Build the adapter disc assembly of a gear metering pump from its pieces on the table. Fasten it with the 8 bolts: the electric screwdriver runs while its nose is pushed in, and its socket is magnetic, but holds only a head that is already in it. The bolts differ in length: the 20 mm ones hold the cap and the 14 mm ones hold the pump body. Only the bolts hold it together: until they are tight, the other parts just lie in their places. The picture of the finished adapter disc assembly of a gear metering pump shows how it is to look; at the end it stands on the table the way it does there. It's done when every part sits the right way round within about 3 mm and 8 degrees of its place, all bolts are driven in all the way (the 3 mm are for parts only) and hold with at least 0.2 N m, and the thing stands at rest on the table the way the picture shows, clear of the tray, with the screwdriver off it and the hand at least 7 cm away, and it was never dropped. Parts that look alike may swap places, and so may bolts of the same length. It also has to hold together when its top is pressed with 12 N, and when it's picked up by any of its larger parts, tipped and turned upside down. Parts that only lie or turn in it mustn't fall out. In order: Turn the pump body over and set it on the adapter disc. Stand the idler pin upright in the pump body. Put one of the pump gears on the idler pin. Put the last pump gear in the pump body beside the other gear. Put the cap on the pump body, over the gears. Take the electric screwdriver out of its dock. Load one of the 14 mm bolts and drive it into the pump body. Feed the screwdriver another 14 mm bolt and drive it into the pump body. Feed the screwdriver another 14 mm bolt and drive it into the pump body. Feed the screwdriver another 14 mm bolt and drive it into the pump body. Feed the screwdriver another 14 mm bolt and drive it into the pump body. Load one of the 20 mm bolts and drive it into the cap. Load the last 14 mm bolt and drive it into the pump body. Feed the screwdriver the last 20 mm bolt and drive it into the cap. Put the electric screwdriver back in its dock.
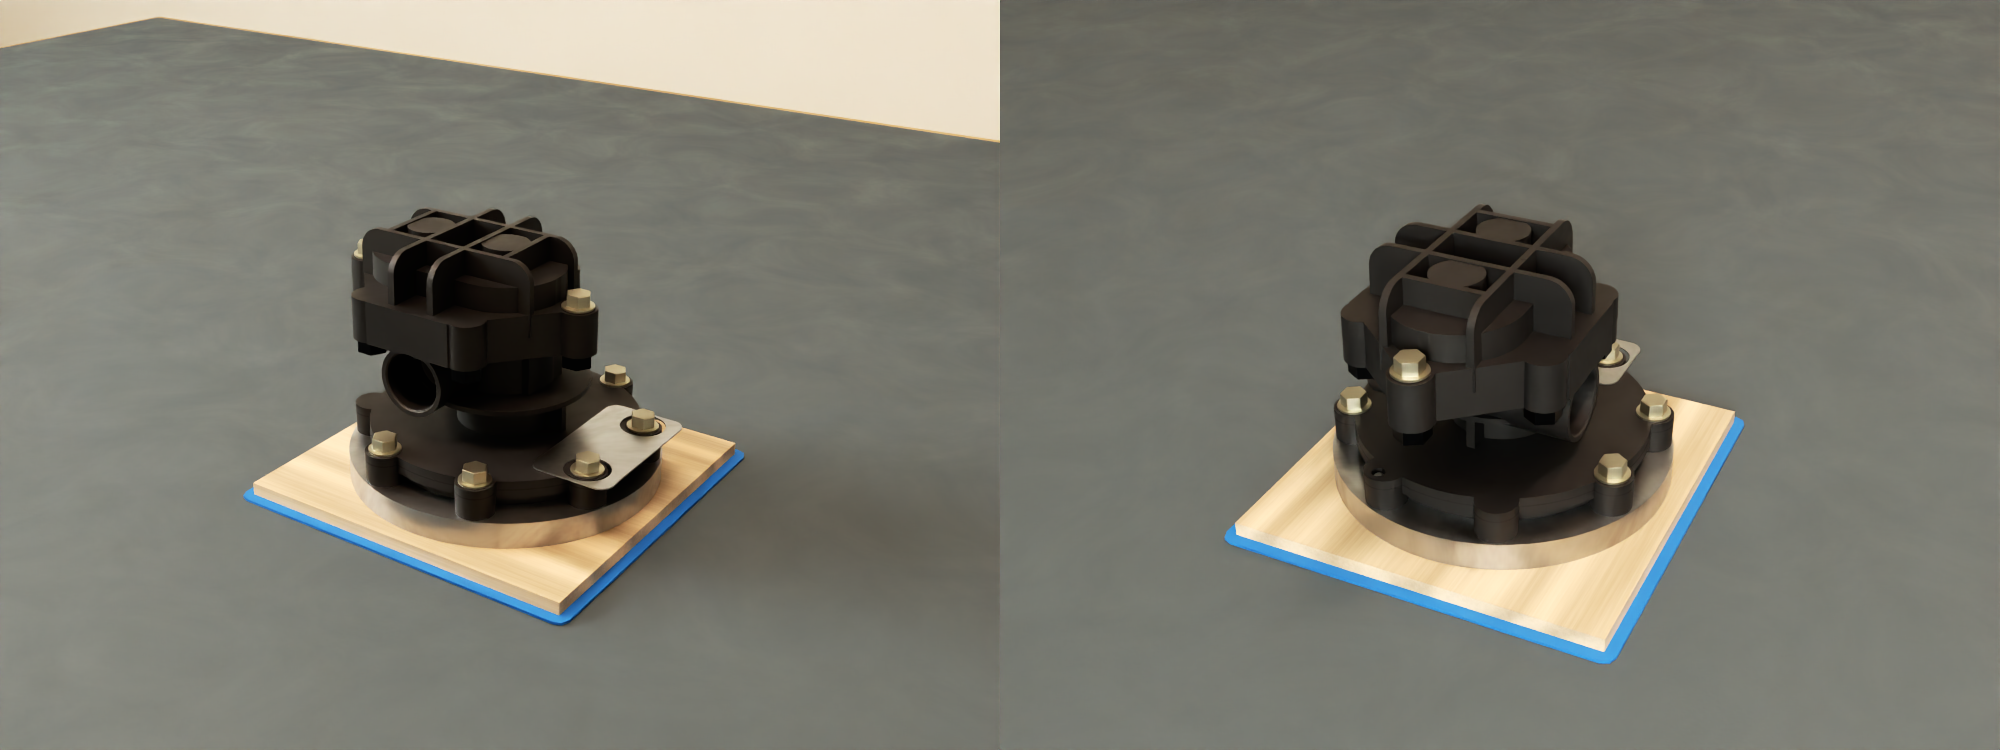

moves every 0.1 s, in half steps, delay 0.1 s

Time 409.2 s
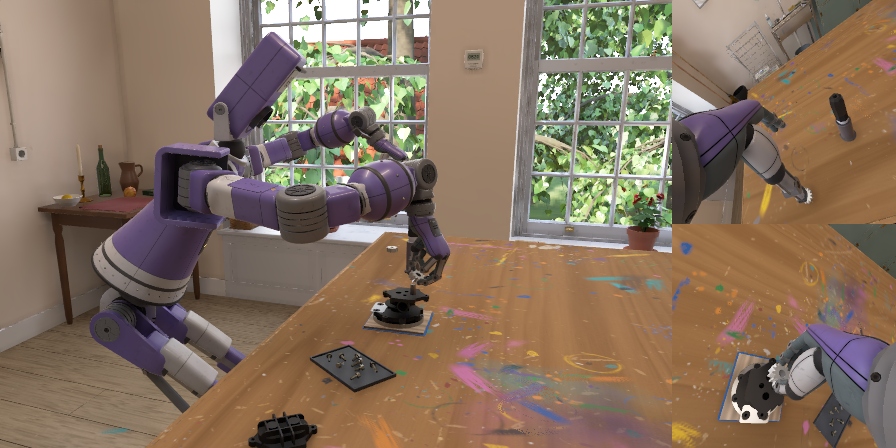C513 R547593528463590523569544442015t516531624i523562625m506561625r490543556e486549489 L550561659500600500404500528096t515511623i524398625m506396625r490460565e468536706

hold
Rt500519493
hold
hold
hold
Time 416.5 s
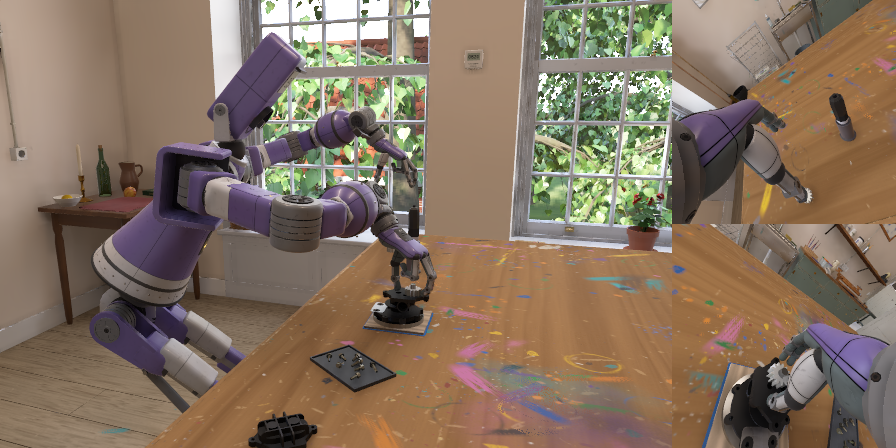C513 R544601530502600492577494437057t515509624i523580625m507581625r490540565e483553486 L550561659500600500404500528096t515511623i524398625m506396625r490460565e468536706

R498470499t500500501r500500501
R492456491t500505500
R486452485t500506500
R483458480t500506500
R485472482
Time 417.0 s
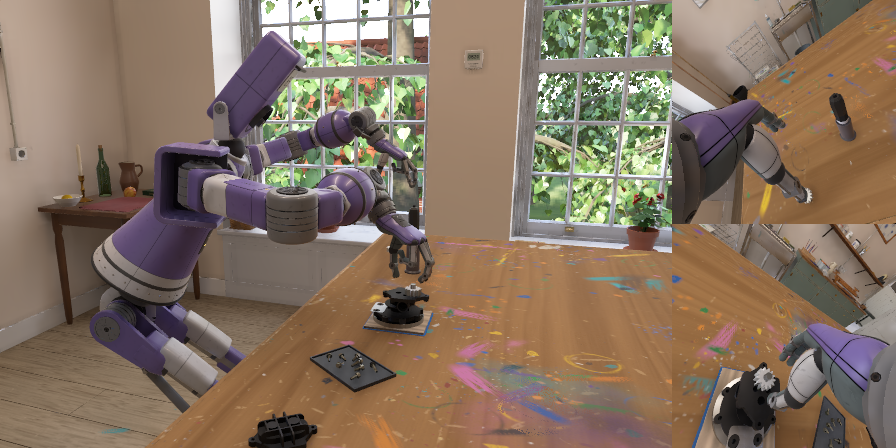C513 R542591528502600492578493437053t515512624i524580625m506580625r490540566e482549484 L550561659500600500404500528096t515511623i524398625m506396625r490460565e467536706

R491486489
hold
hold
hold
R500500500
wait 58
Lt500496501i500499500m500501500
L503512505501498496500t500494502
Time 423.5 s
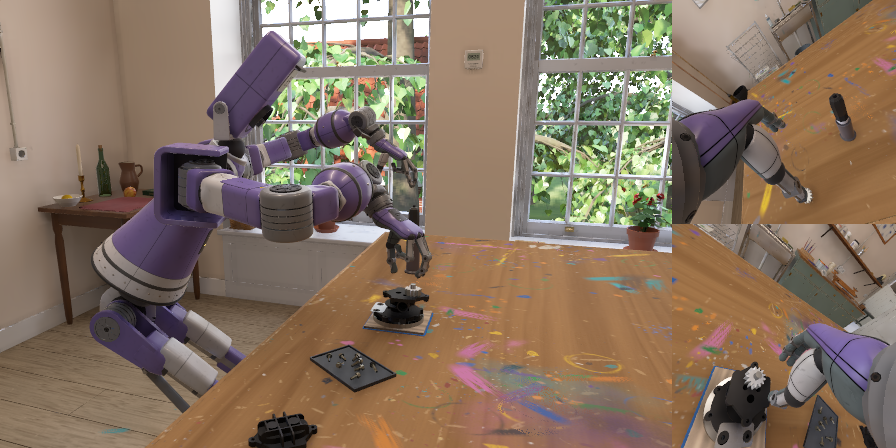C513 R541589526502600492577493437050t516514624i524580625m506580625r490540566e479547482 L550561659500600500404500528096t515510623i524398625m506396625r490460565e467536706

L506528515504496493500t500488503i500502501m500504501r500500499
L513548525508492490500t500477503i500510503m500511501r500499498
L516564535509490484500t501464500i499517503m500517500r500500497
L519574538510488482500t501465497i499516502m500517499r500500497
L522578541513486481500t502466491i499516500m499517498r500500497
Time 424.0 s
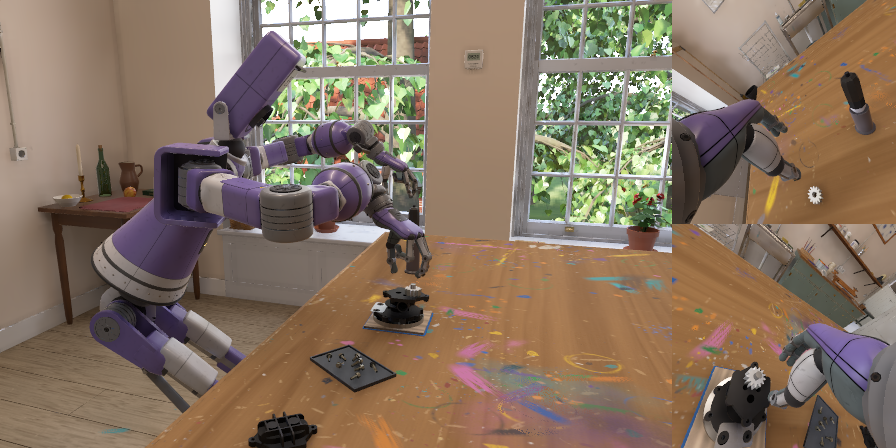C513 R541589526502600492577493437050t516514624i524580625m506580625r490540566e479547482 L553572665510599506403508522053t516479627i523412629m506410626r490460563e464539708

L524582544513486479500t499513499i501501497m500507500r500500504
L524582548512488477500m500502500
L525580546510488476500t498525502
L525580546510486476500i501499498
L524574542509488478500
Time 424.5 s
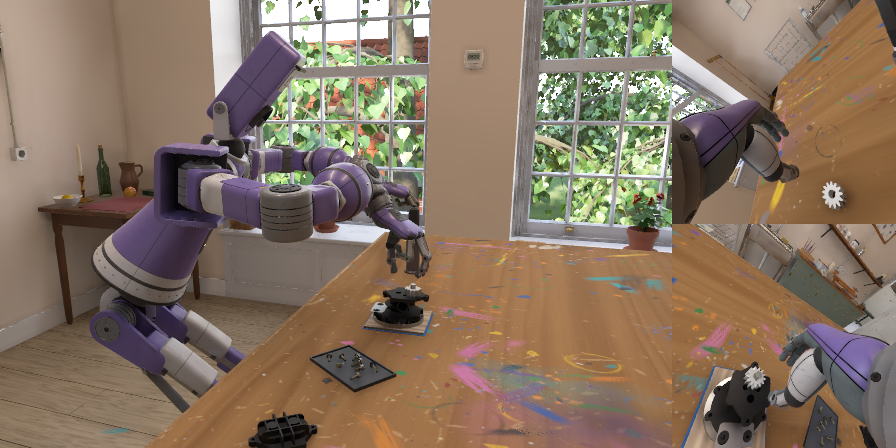C513 R541589526502600492577493437050t516514624i524580625m506580625r490540566e479547482 L561594678528594519404526512051t515485625i523418626m506420625r490460566e459547710

L522572541509488480500
L518562535508490484500e508522494
L513544525504494487500
L508524513
L504510506501498496500
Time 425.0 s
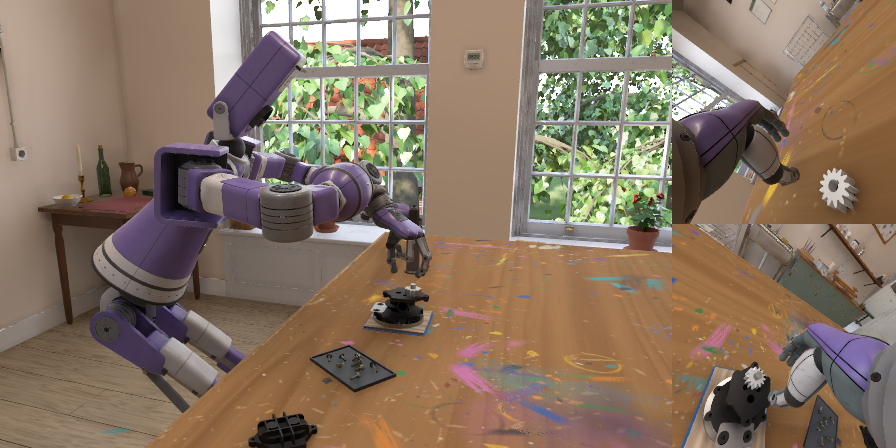C513 R541589526502600492577493437050t516514624i524580625m506580625r490540566e479547482 L566610687540588527408539506052t515487624i524420626m506420625r490460566e461553709

L502500501
hold
hold
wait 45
L496492501499500504500
L492486498495500509500
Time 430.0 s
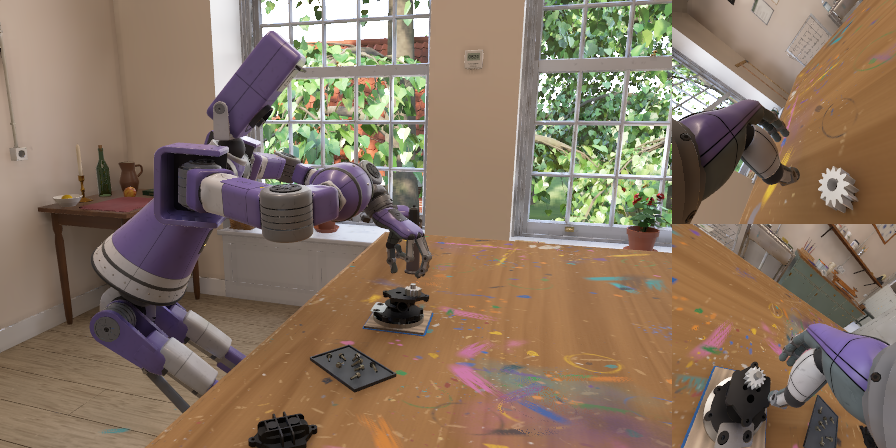C513 R541589526502600492577493437050t516514624i524580625m506580625r490540566e479547482 L566610687540587527409541506052t515487624i524420626m506420625r490460566e461554709

L484492492489500515500
L477500488484500522500
L471506484483500526500
L470508482482500528500
L470508482481500527500
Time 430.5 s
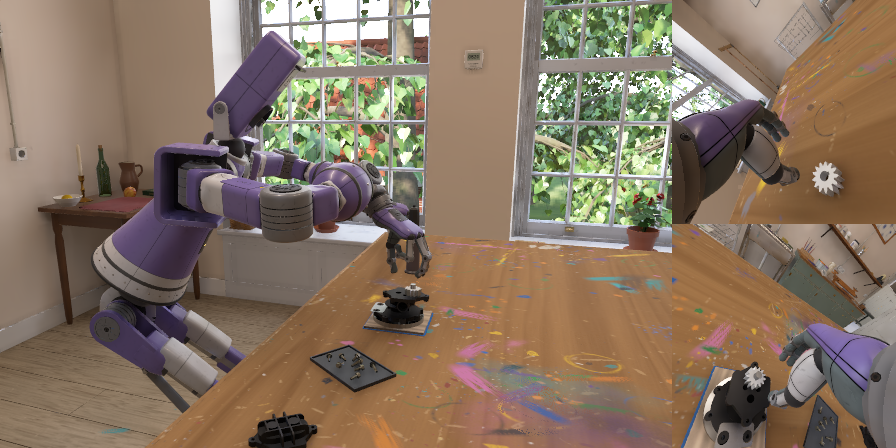C513 R541589526502600492577493437050t516514624i524580625m506580625r490540566e479547482 L561610684526595518404526502052t515487624i524420626m506420625r490460566e459551710

L472506482481500527500
L471510484483500526500
L477512486485500520500
L486520491490500511500
L493524496496500505500
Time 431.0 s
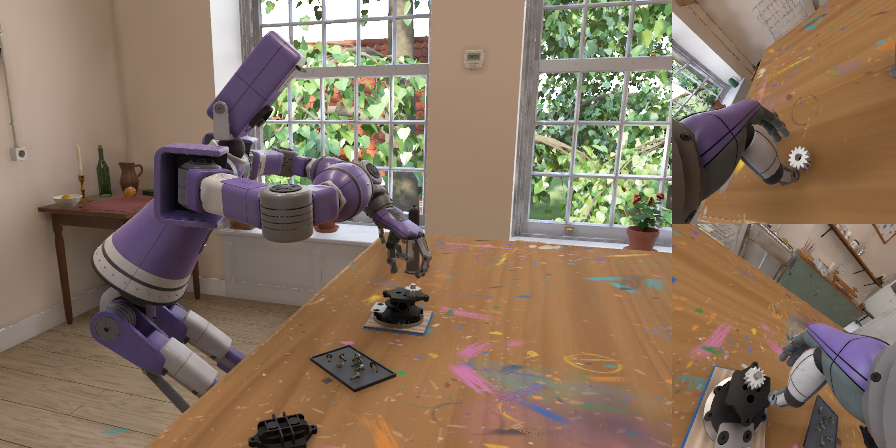C513 R541589526502600492577493437050t516514624i524580625m506580625r490540566e479547482 L552612679503600502400503500052t515487624i524420626m506420625r490460566e460549710

L497526497
L500524500499500502500
L502516501
hold
hold
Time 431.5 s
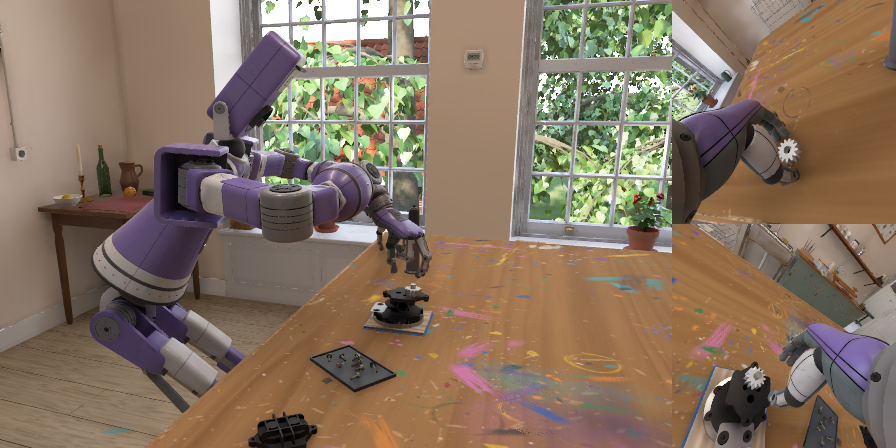C513 R541589526502600492577493437050t516514624i524580625m506580625r490540566e479547482 L551618679500600500400500500052t515487624i524420626m506420625r490460566e461551709

Lt500496500i500503500m500503500
Lt500490500i500509500m500508500
Lt500487500i500512500m500512500
Lt500489500i500512500m500512500
Lt500498500i500502500m500501500r500500499
Lt501492498i499504498m500502498r500500498
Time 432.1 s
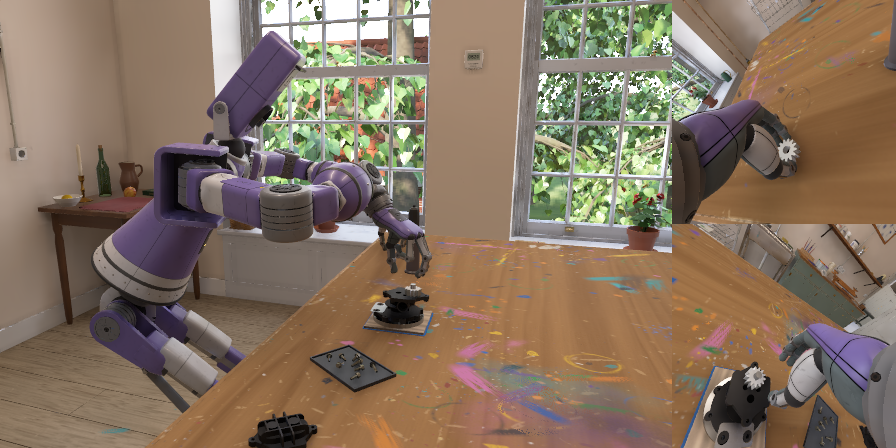C513 R541589526502600492577493437050t516514624i524580625m506580625r490540566e479547482 L551618679500600500400500500031t515476624i524430626m506430625r490460566e461551709

Lt502482495i498507497m500506497r500500497
Lt502479494i498510497m500509497r500500497
Lr500500497
Lt502481494i499512497m500510497r500500497
Lr500500497
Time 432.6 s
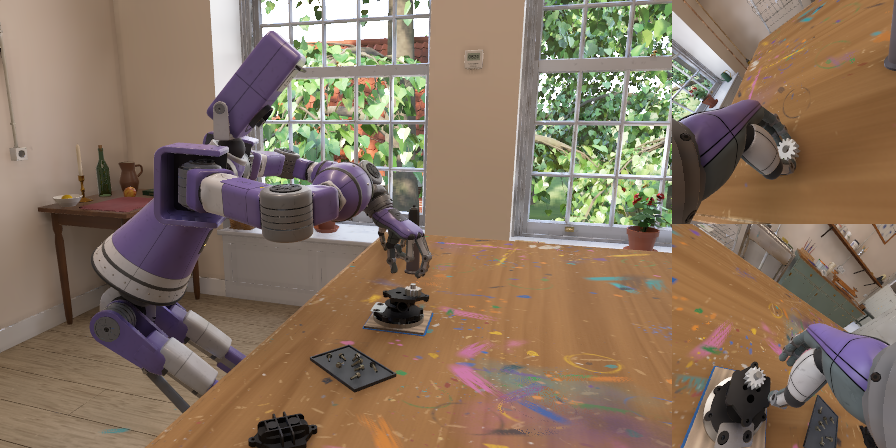C513 R541589526502600492577493437050t516514624i524580625m506580625r490540566e479547482 L551618679500600500400500500028t515473624i524431625m506431624r490460563e461551709

Lr500499497
Lr500499497
Lr500499497
hold
Lr500499498
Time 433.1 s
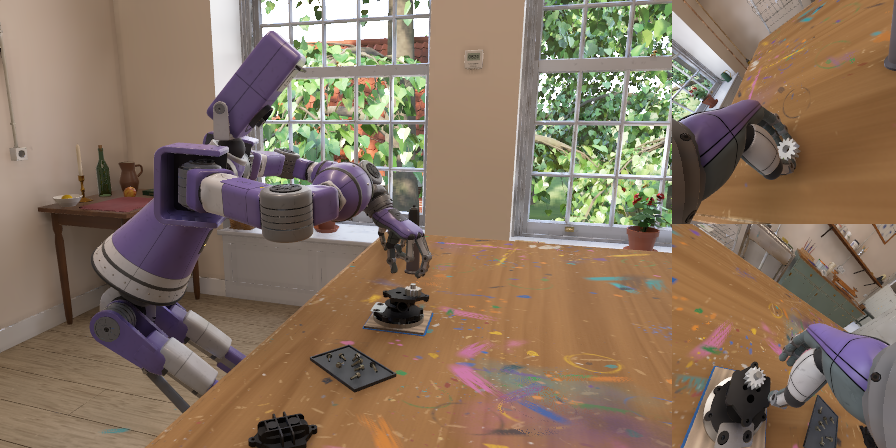C513 R541589526502600492577493437050t516514624i524580625m506580625r490540566e479547482 L551618679500600500400500500027t515473623i525431625m506432624r490459558e461551709

hold
Lr500499499
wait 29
Li497512497
hold
hold
Li498512497
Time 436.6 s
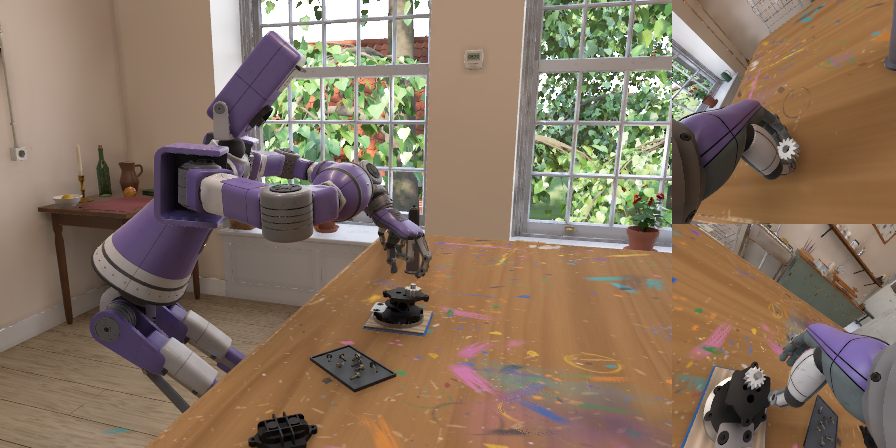C513 R541589526502600492577493437050t516514624i524580625m506580625r490540566e479547482 L551618679500600500400500500027t515473623i524431625m506432624r490457556e461551709

hold
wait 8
L498488499
L498470499
L506450496500502500500
L514438488500506500500e509480499
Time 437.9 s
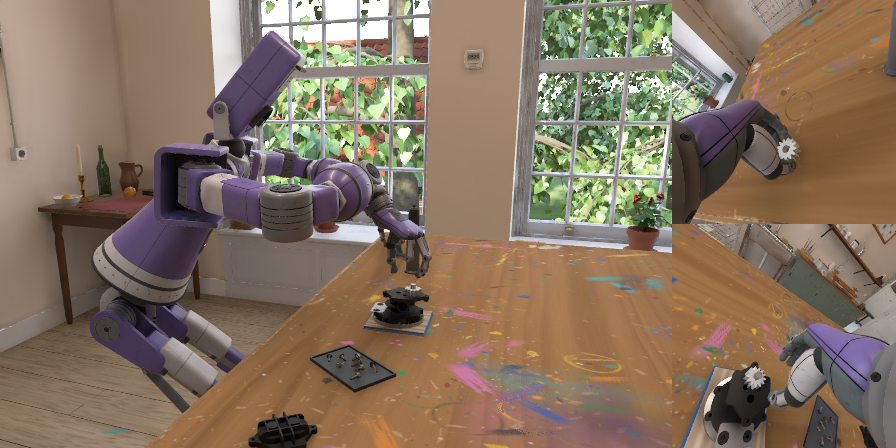C513 R541589526502600492577493437050t516514624i524580625m506580625r490540566e479547482 L551614679500600500400500500027t515473623i524431625m506432624r490457556e460550710

L525432476500510500500
L531428468500514500500
L535424465500516500500
L533424463500518500500
L533424464500516500500
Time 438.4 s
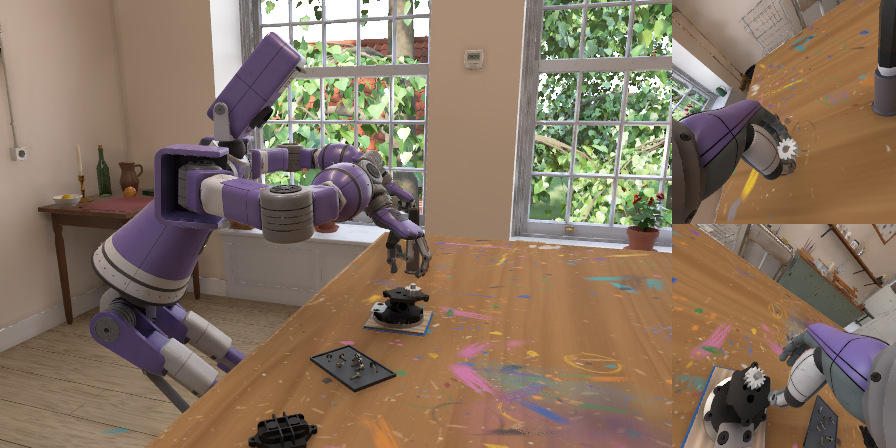C513 R541589526502600492577493437050t516514624i524580625m506580625r490540566e479548482 L559594671501600500401501512027t515473623i524431625m506432624r490457556e466546707

L533424464500516500500
L532432466500514500500t501481494e540472475
Re500492500 L531436468500514500500
L525446476500512500500
L516460482500508500500
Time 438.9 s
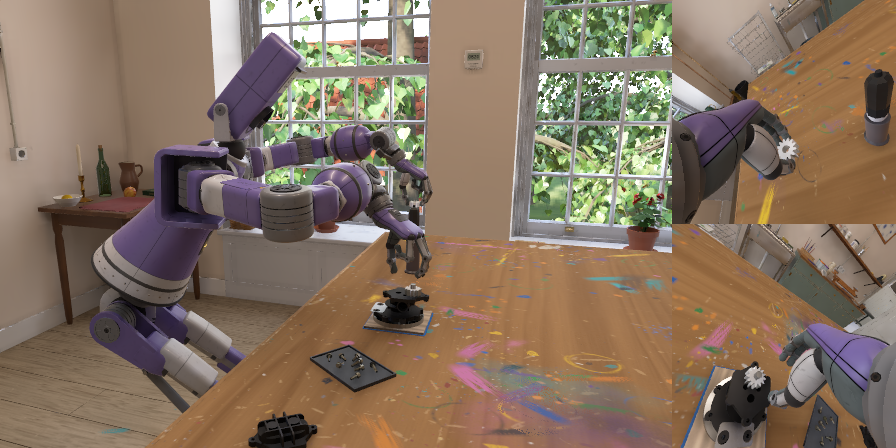C513 R541589526502600492577493437050t516514624i524580625m506580625r490540566e479547482 L567575662500600500403500526027t514473623i524431625m506432624r490457556e476539701

L508480490
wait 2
L500500500
hold
B500499498
Lt503481494 B500494488
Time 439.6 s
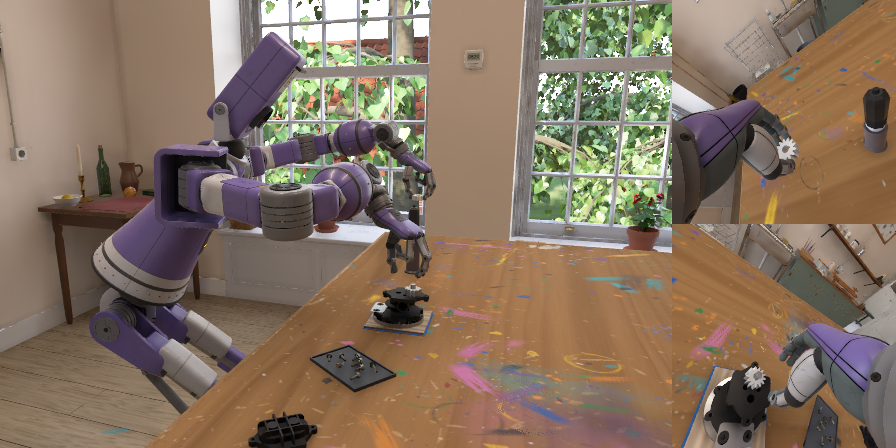C513 R541589526502600492577493437050t516514624i524580625m506580625r490540566e479547482 L569571660500600500404500528027t514473623i524431625m506432624r490457556e479537698

Lt503481495 B500487471
B499479454
B499473442
B499470435
B498471435
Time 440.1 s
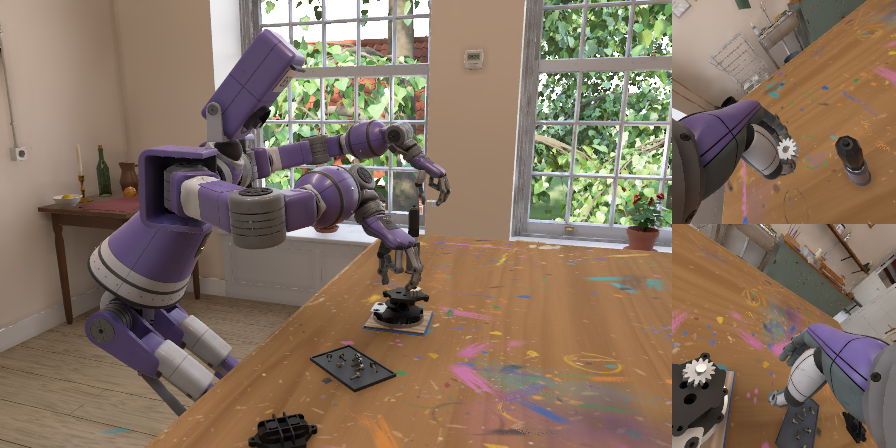C513 R531589502501600491569493428050t516514624i524580625m506580625r490540566e465547466 L576572631500600500408500540027t515473624i524432625m506432624r490457556e492537680

B498473441
B499477449
B500483463
B500491480
hold
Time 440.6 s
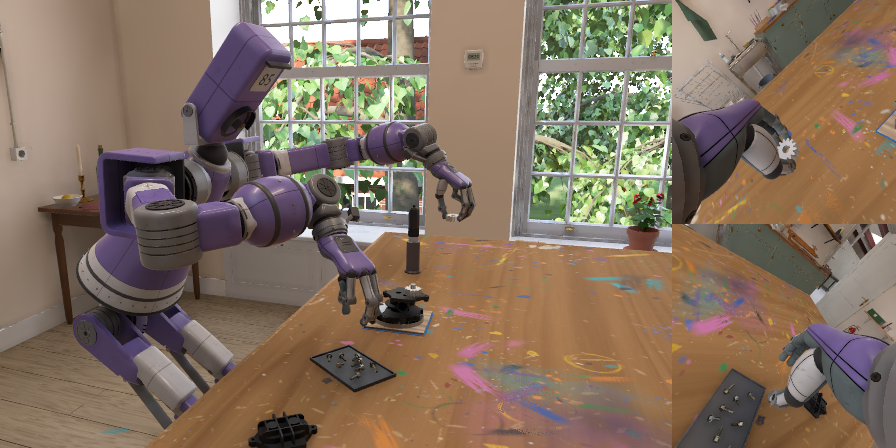C513 R508589464499600492553493415050t516514624i524580625m506580625r490540566e436547443 L579571582500600500418500558027t515473624i524432625m506432624r490457556e507537648

hold
hold
L501500498500502500500
hold
hold
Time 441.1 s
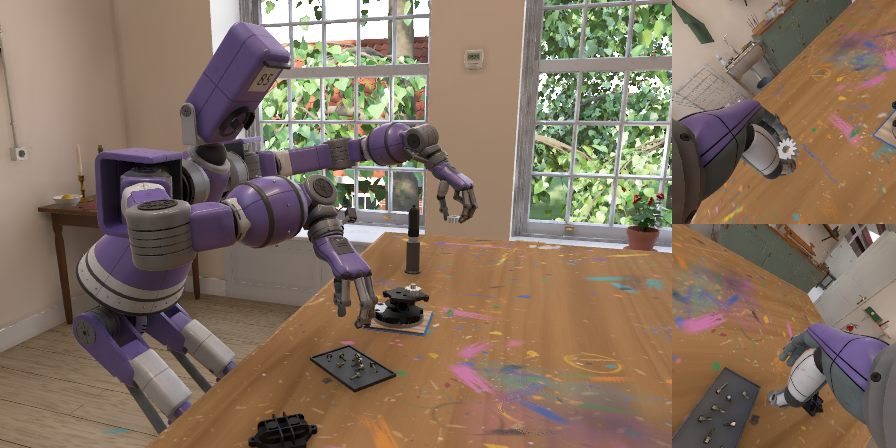C513 R508589463499600492552493415050t516514624i524580625m506580625r490540566e435547443 L579571581500600500419500559027t515473624i524432625m506432624r490457556e507537646

L500500500
hold
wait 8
Lt502480494
L497498497500502500500
L492496491500508500500
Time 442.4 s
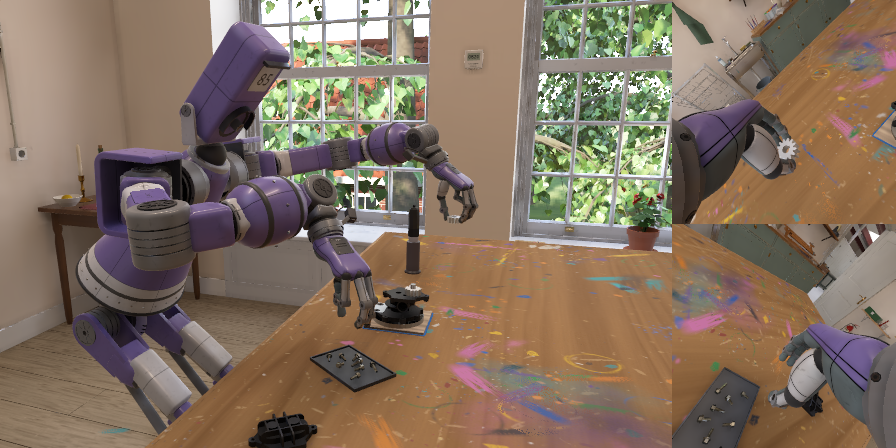C513 R508589463499600492552493415050t516514624i524580625m506580625r490540566e435547442 L579571580500600500419500559027t515473624i524432625m506432624r490457556e507537646

L483500480500516500500
L471510467500526500500
L461520458500534500500m500508498
L458524455500536500500
L456524454499536502500
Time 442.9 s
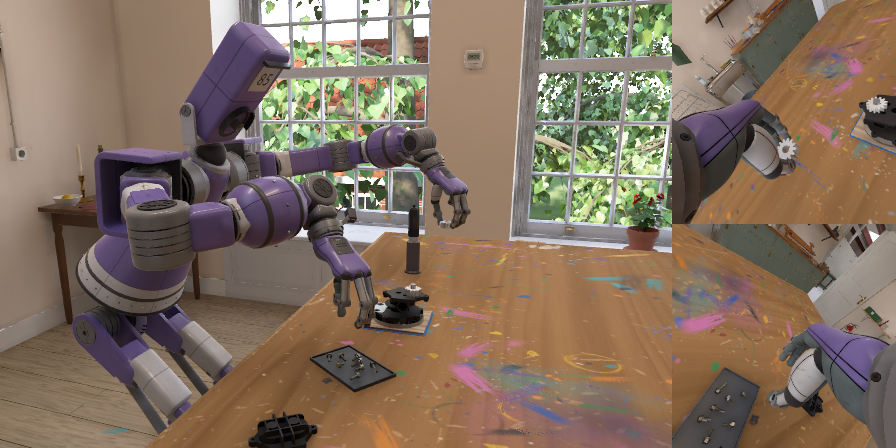C513 R508589463499600492552493415050t516514624i524580625m506580625r490540566e435547442 L572574572501600500434500575027t514473624i524432625m506432625r490457556e508539646

L457524452499536502500
L459524453500536500500e509506486
L459522451500536500500
L459520453500536500500
L460522455499536502500
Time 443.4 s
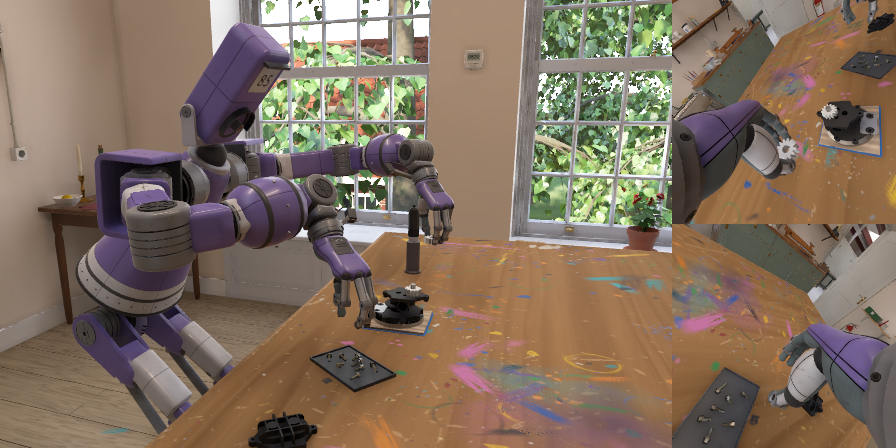C513 R508589463499600492552493415050t516514624i524580625m506580625r490540566e435547442 L560580559501600500463500593027t514473624i524431625m506432625r490457556e510541642

L460522455499538502500t503480494
L462520456500536500500
L460522455500536500500
L460522455499536502500
L460522455499536502500e512510464
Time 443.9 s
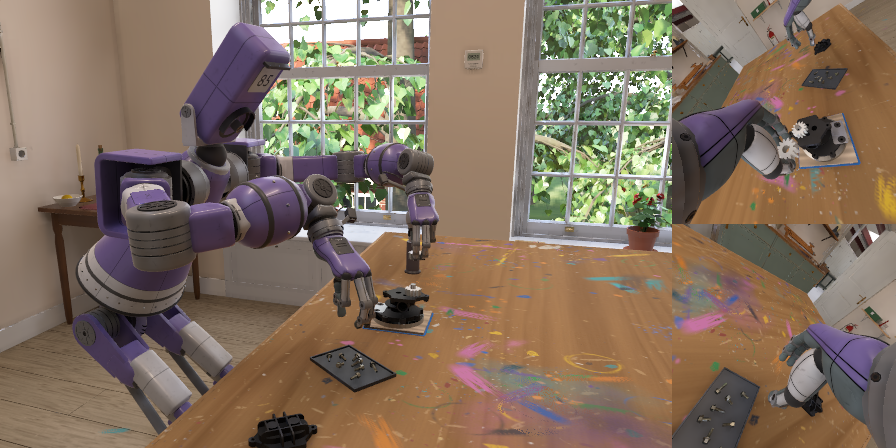C513 R508589463499600492552493415050t516514624i524580625m506580625r490540566e435547442 L549586547500600500497500600026t514473624i524431625m506432625r490457556e513546635

L459524451500536500500
L460524449500536500500
L461524453499534502500
L466522462500528500500
L482526477500516500500
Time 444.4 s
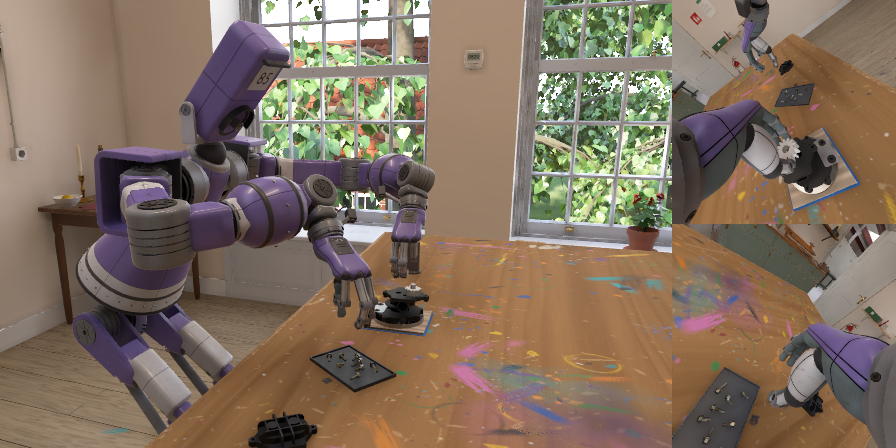C513 R508589463499600492552493415050t516514624i524580625m506580625r490540566e435546443 L538592534500600500530500595026t514473624i524431625m506432625r490457556e517549623

L492526491
hold
L500504500
hold
L500500500
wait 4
